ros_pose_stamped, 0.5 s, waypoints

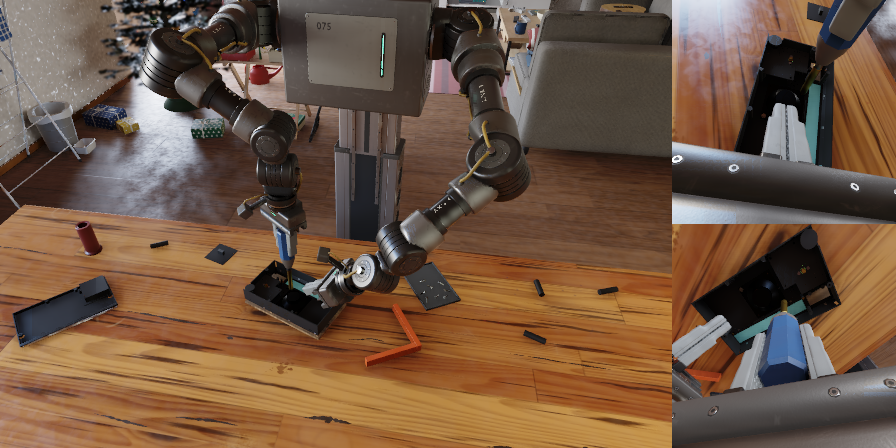R 454 -67 167, 0 0 -100, -53 -85 -1, 34. L 510 6 102, -20 -76 -61, -97 25 0, 1. Base. Camera 1221 291 892, -75 -23 -62, -28 96 -2
right_pose: {position: {x: 0.4542, y: -0.0672, z: 0.1674}, orientation: {x: -0.962, y: 0.274, z: -0.001, w: 0.003}}
right_gripper: {position: 0.0344}
left_pose: {position: {x: 0.5102, y: 0.0065, z: 0.1021}, orientation: {x: 0.550, y: -0.710, z: 0.267, w: 0.350}}
left_gripper: {position: 0.0005}
base: {forward: 0.0000, left: 0.0000, turn_left: 0.000}

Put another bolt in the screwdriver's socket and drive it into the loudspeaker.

right_pose: {position: {x: 0.4541, y: -0.0672, z: 0.1594}, orientation: {x: -0.962, y: 0.274, z: 0.000, w: -0.002}}
right_gripper: {position: 0.0000}
left_pose: {position: {x: 0.5100, y: 0.0065, z: 0.1021}, orientation: {x: 0.550, y: -0.710, z: 0.267, w: 0.349}}
left_gripper: {position: 0.0053}
